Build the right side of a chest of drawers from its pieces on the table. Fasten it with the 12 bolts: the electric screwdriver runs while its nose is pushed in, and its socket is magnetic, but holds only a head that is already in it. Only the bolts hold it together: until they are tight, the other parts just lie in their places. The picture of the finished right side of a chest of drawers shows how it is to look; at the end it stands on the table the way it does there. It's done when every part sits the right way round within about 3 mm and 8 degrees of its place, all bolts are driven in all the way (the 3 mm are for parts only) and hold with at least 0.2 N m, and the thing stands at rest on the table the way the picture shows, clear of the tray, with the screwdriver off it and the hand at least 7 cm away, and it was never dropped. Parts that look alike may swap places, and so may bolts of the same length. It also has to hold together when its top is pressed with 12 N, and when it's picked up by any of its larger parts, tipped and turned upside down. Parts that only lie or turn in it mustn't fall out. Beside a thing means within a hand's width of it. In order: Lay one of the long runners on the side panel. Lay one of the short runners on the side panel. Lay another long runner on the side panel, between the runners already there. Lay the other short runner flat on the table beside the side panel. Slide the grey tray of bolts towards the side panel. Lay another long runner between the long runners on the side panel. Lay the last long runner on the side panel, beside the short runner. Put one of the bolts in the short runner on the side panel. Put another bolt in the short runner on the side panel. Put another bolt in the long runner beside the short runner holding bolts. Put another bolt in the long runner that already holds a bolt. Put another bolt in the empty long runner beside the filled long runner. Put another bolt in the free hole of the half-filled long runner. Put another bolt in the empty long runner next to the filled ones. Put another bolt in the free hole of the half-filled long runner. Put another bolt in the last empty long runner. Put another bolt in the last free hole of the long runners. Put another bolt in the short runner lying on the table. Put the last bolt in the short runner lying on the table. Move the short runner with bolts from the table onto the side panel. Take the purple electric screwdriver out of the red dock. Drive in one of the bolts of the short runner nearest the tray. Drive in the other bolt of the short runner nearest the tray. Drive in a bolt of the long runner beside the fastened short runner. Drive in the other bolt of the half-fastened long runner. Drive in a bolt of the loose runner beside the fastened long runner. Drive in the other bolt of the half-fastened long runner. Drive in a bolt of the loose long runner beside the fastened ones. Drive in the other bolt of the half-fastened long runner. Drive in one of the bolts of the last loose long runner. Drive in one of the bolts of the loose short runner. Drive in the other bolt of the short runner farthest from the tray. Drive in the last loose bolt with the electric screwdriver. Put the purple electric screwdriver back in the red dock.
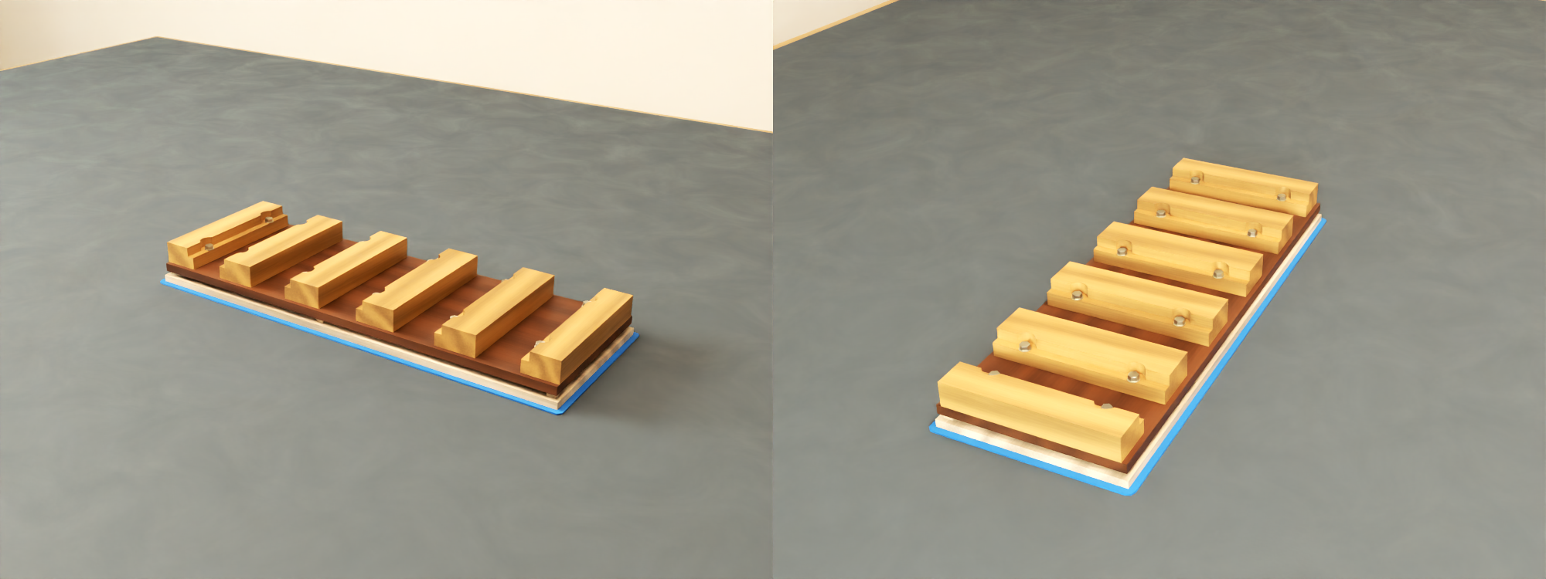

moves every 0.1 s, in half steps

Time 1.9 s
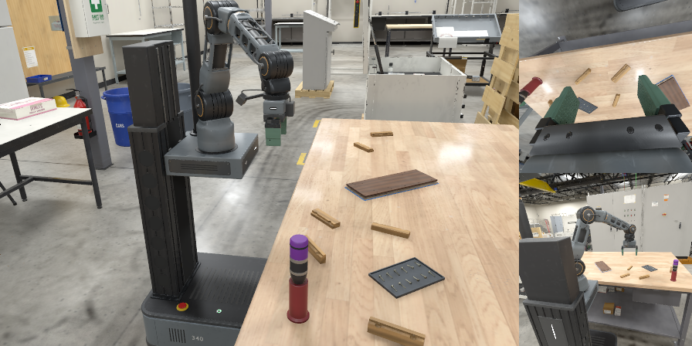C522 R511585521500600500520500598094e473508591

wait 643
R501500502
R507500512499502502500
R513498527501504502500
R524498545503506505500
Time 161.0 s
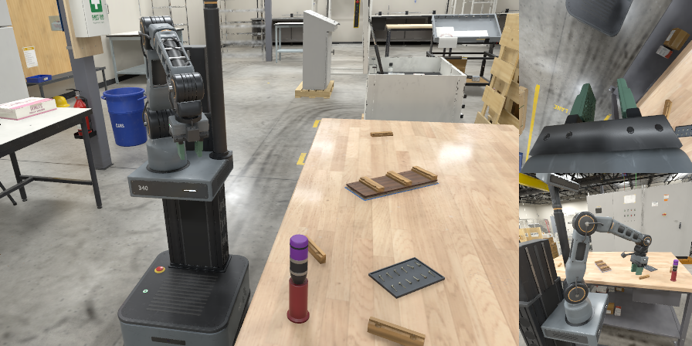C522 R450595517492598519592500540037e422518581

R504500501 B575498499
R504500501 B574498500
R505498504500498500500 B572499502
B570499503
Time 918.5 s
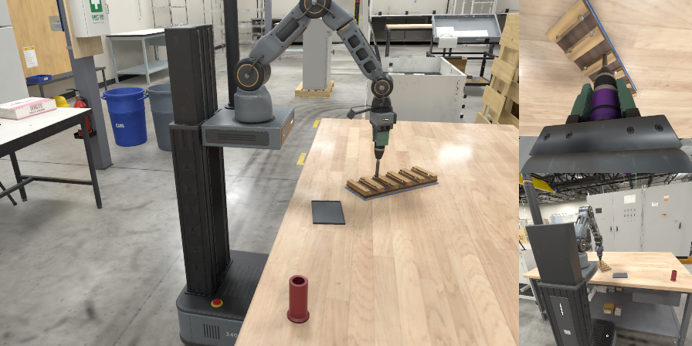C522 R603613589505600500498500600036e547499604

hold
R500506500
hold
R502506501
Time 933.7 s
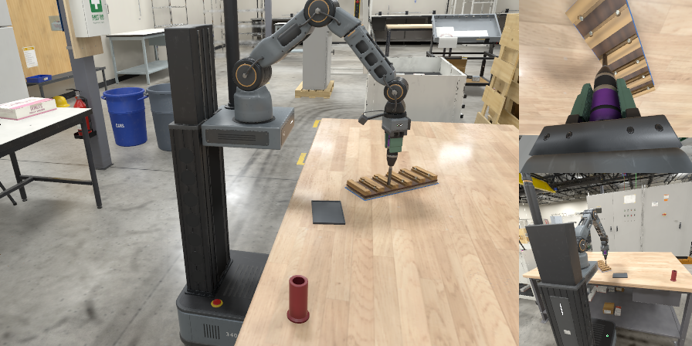C522 R610614574505600500498500600036e551505596

hold
hold
R502508501
hold
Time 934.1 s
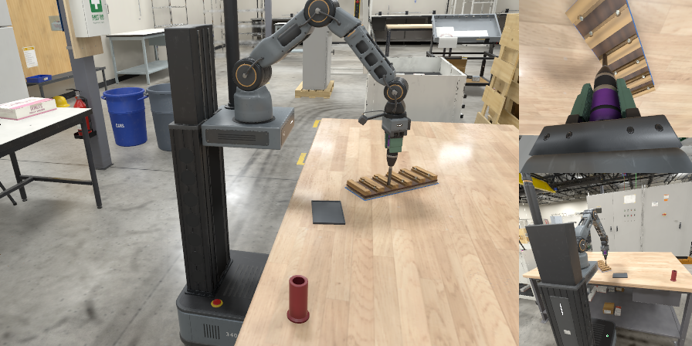C522 R610614574505600500498500600036e551505596

hold
hold
hold
hold
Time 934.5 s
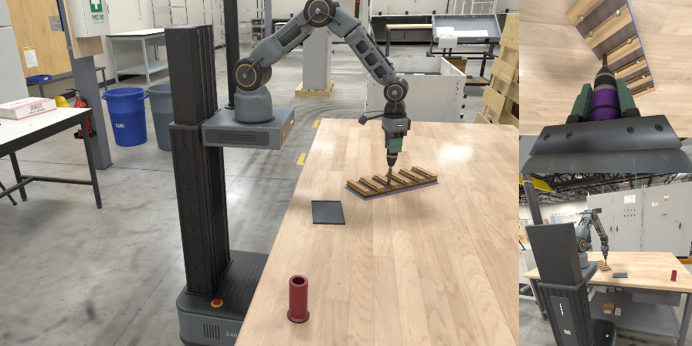C522 R610614574505600500498500600036e551505596

R502508501
hold
hold
hold
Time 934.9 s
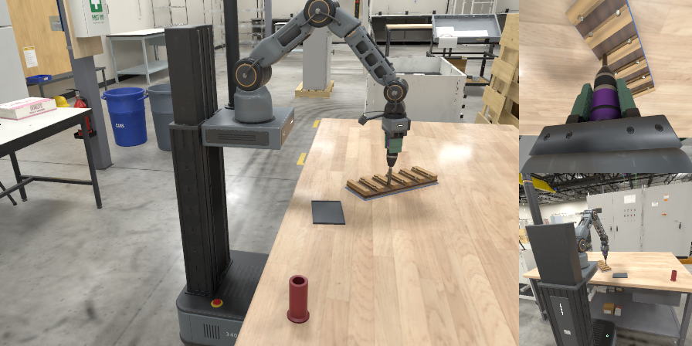C522 R610614574505600500498500600036e551505596

hold
hold
hold
hold
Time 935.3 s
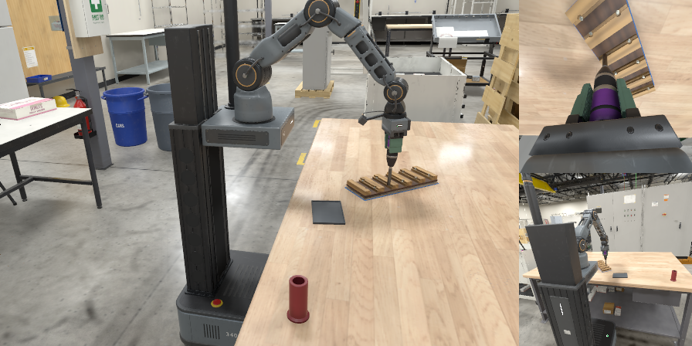C522 R610614574505600500498500600036e551505596

hold
hold
hold
hold
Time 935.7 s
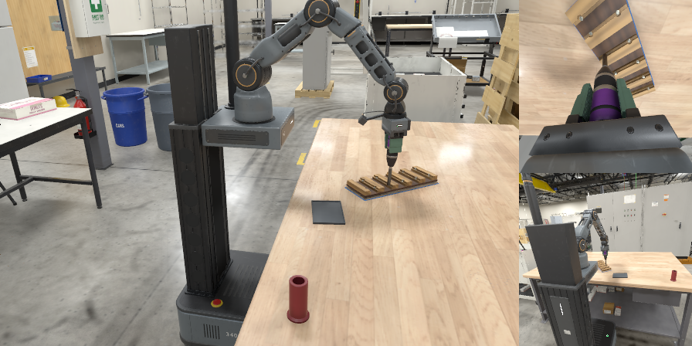C522 R610614574505600500498500600036e551505596

hold
hold
hold
hold
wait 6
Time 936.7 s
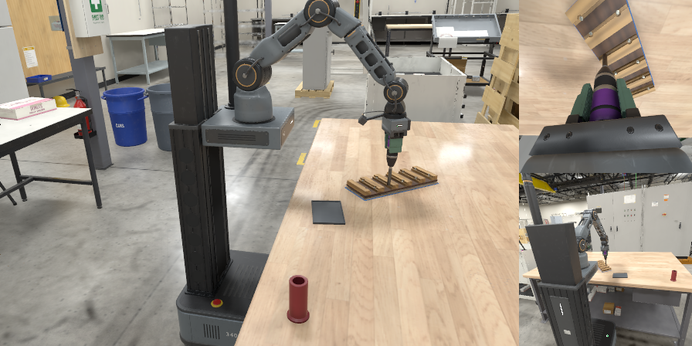C522 R610614574505600500498500600036e551505596

hold
hold
hold
hold
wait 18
